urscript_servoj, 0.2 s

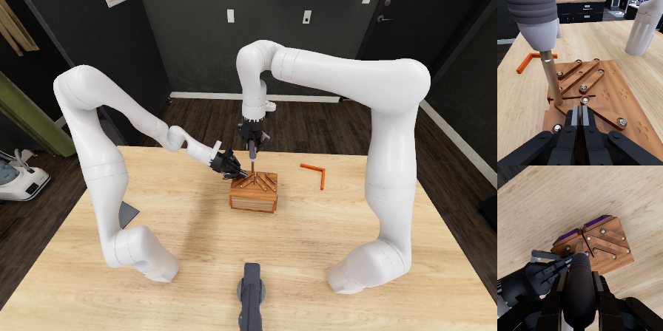R joints 22 33 -39 67 19 86 -87, 433 18 1074, -1 1 -100, -50 -87 0, 29. L joints -20 47 -29 115 -57 50 147, 413 62 923, -15 -87 -47, -98 18 0, 3. Camera -84 4 1581, 64 4 -77, 6 -100 0
servoj([0.3791, 0.5776, -0.6838, 1.1719, 0.3392, 1.5015, -1.5248]) # right
rq_move(169) # right
servoj([-0.3537, 0.8144, -0.5076, 2.0068, -1.0023, 0.8811, 2.5579]) # left
rq_move(246) # left

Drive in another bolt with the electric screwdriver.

servoj([0.3742, 0.5758, -0.6837, 1.1899, 0.3406, 1.4801, -1.5268]) # right
rq_move(197) # right
servoj([-0.3519, 0.8166, -0.5060, 2.0077, -1.0020, 0.8773, 2.5591]) # left
rq_move(241) # left
